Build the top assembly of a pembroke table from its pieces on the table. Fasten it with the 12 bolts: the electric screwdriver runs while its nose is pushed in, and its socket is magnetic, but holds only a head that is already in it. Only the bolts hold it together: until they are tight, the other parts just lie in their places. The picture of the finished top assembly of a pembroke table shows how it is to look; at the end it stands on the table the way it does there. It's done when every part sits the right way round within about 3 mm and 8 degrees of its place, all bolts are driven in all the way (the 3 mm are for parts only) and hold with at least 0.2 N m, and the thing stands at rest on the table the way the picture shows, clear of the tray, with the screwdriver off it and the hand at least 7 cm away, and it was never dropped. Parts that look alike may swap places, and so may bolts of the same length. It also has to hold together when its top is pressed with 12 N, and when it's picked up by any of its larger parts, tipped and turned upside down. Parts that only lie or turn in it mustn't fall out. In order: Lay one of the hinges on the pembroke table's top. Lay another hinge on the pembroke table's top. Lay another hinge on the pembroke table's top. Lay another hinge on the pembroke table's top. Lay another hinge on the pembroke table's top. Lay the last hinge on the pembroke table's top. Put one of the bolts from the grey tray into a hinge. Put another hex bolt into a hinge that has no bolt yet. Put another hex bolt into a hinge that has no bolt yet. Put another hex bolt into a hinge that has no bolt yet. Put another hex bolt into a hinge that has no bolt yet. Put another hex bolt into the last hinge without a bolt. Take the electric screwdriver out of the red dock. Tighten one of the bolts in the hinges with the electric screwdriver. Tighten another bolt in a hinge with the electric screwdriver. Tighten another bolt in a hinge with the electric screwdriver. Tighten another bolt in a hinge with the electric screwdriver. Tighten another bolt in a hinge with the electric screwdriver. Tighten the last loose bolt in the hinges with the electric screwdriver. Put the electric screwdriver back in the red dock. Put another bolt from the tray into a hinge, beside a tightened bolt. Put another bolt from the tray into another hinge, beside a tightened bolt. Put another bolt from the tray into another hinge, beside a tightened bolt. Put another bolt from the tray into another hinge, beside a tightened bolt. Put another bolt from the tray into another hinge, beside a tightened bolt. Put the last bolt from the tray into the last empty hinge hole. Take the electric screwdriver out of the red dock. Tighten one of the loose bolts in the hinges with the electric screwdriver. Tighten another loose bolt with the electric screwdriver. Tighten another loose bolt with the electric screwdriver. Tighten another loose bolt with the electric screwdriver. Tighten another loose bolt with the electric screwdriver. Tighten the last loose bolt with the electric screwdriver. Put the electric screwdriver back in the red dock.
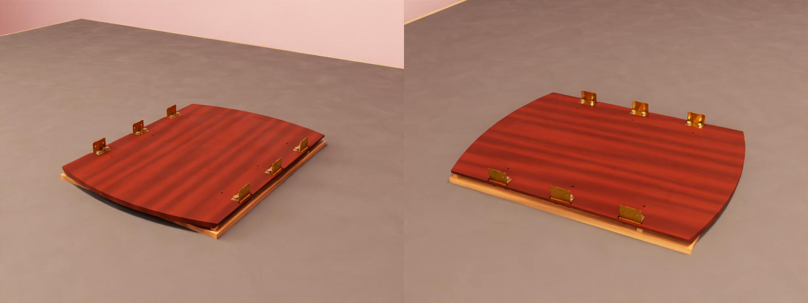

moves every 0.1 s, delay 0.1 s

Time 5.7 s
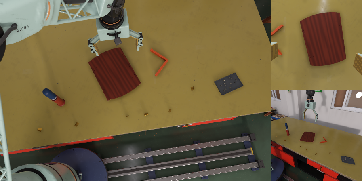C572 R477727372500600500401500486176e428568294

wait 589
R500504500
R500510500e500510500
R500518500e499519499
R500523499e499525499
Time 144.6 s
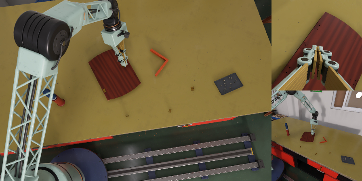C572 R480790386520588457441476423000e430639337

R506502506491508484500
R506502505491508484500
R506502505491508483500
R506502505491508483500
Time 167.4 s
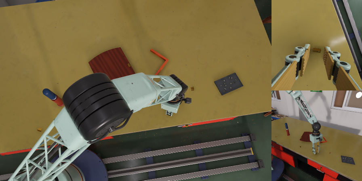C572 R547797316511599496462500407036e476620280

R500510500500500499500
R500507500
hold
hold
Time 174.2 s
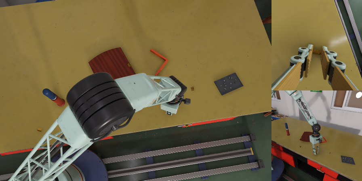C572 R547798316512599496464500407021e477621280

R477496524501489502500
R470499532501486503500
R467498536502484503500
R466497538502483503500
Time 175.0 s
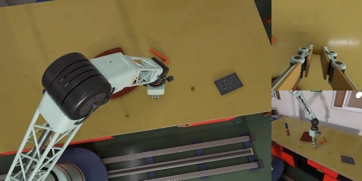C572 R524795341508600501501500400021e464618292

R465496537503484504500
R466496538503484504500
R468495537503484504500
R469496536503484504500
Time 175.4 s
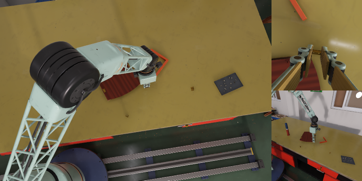C572 R510793357503600504525503403021e456617299

R473498531502486504500
R480501522502490503500
R488506513502494503500
R495510505
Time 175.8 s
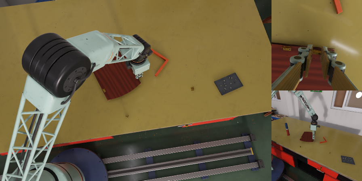C572 R499792370499600505543505410021e451619305

R500511501
R501508500
R501504500
hold
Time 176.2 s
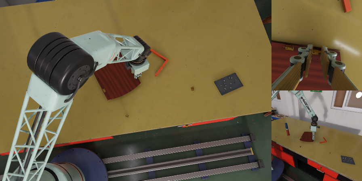C572 R497796371497600507545507411021e453621307

R500500500
hold
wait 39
R500501500
R500502500
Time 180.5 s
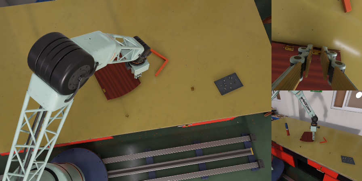C572 R497797371497600507545508411021e453621307

R500503500
R500503500
R500503500
hold
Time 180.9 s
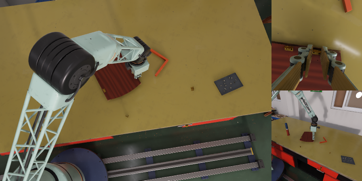C572 R497798371497600507545508411021e453622307

R499502499
hold
hold
R499502498
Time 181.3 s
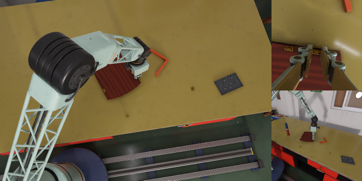C572 R497798371497600507545508411021e453622307

hold
R500502498499500500500
R500501499498500499500
R499501500496500498500
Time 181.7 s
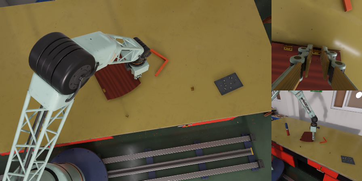C572 R497798371497600507545507411021e453622307

R499502500496499498500
R499502501496498498500
R499502501497498499500
hold
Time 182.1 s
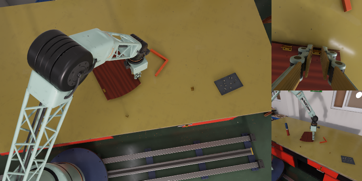C572 R497798371500600501546501411021e452623310

hold
R500502500500500500500
hold
hold
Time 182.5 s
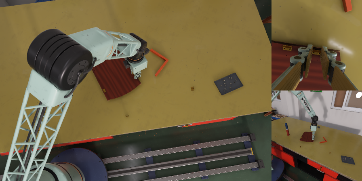C572 R497798371500600500547500412021e451623310

hold
hold
hold
hold
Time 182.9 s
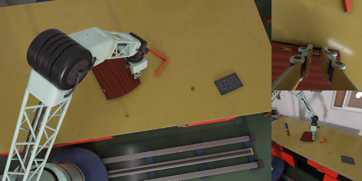C572 R497798371500600500547500412021e451623311

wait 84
R500502500500500500515
hold
hold
hold
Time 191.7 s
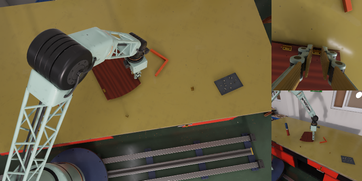C572 R497798371500600500547500412028e451623311

R500500500
R500498500
R500494500
R500488499
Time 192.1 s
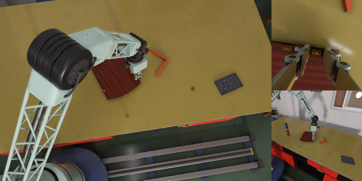C572 R497798371500600500547500412036e451623311

R500483499
R504485498501503502500
R510491497502506504478
R519497495503509506500
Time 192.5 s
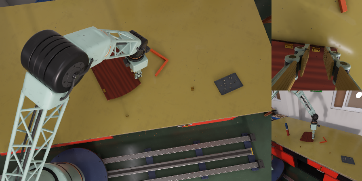C572 R498792370499600501545501411036e450620308

R526499493505512508500
R530500491506514509500
R531501491507516510500
R530501492507516510500
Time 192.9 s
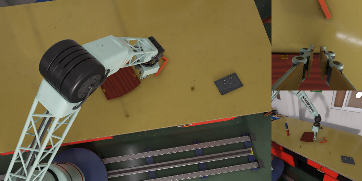C572 R509792367489599508528511405014e460622302

R530501490507515510500
R530500490507515510500
R529501489506516510500
R530502489506516509500
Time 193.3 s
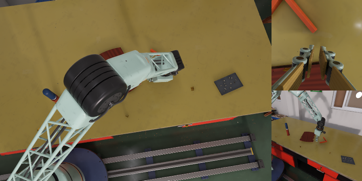C572 R521792363478595521503522402014e473627294

R529502489507516509500
R530500489507516509500
R530501489507516510500
R529501490507515510500
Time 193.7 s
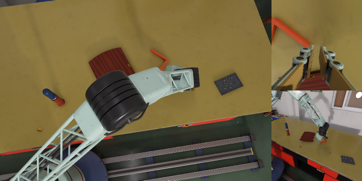C572 R535792358471589536474529408014e488634284

R529502490507516509500
R529503491507516509500
R529502491507516509500
R529502490507516509500
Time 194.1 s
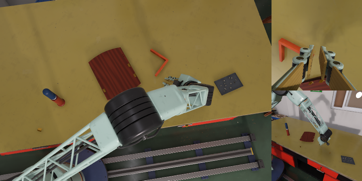C572 R545793354469582548453531417014e496639277

R528501490507516509500
R528500490507516509500
R528501490507516509500
R528500489507516509500
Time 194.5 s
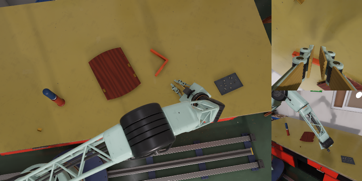C572 R557793351471573562432529433014e505645269

R528502489507516509500
R527502490507516509500
R527501490507516509500
R527501490507516509500
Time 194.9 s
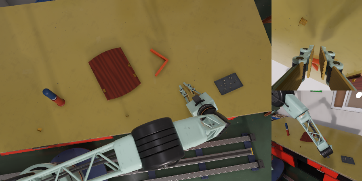C572 R569794346477564574415524453014e512651260

R526501490507517509500
R525500490507516508500
R524501490507515508500
R520503493505513507500
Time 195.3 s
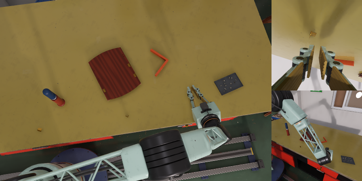C572 R579794342487554583404515475014e518656253

R514503497504509505500
R507507503502505502500
R502512507
R499513510
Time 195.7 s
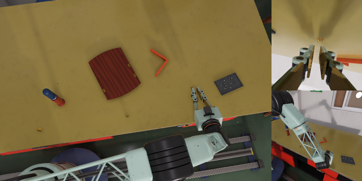C572 R584797342493550586401509486014e521662251

R499512509
R500509506500501500500
R500505504
R500502501
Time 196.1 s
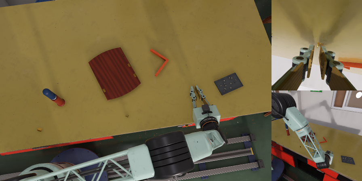C572 R584801345493550587401509487014e522664253

hold
hold
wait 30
R500500501
R500501502499500500500
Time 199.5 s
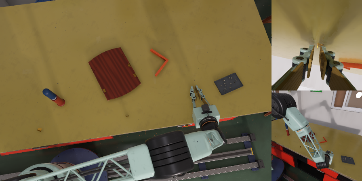C572 R584801345493550587401509487014e522664253

R500502502498500500486
hold
R500501501
hold
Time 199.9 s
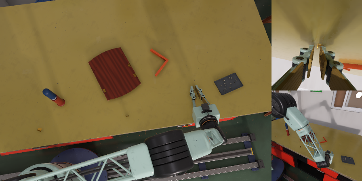C572 R584802345493551586401509487010e521664254

hold
R500500500
hold
hold
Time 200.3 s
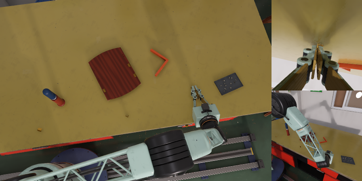C572 R584802345493551586401509487000e521664254

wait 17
R500499500
R500496500
R499492500
R500488501499500500500
R500487501496500500500
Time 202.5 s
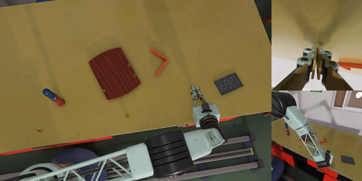C572 R584800345494551586401509487000e521663254

R500491502491500500500
R499495502487500499500
R499498504483500498500
R499497504480501498500
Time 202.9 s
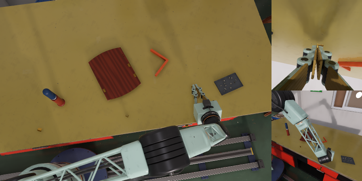C572 R584796346494559580401508486000e517656256

R499498505478501497500
R499497505478501497500
R500497505478501497500
R500498505478501497500
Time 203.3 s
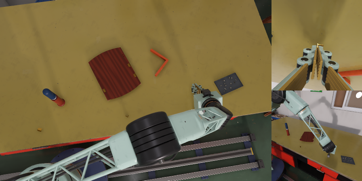C572 R584795348496578562401507485000e508647265

R499499505478501497500
R499499506478501497500
R499499505478501497500
R499500505478501497500
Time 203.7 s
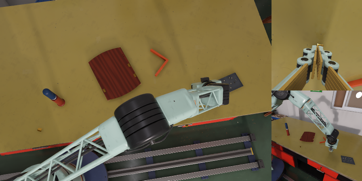C572 R583795349499593537401505484000e501644276

R499501506478501497500
R499501506478501497500
R500502505478501497500
R500502504478500497500
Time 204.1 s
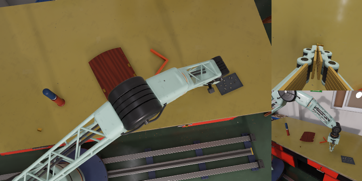C572 R583794351501600509401503484000e497649290

R499502504478500497500
R499503504478501497500
R499503504478501497500
R500504504479501497500
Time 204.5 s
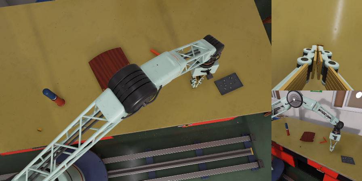C572 R583795353504598481401501485000e495661304

R499505504480500497500
R499505502482500498500
R499505501486500498500
R500506500491500499500
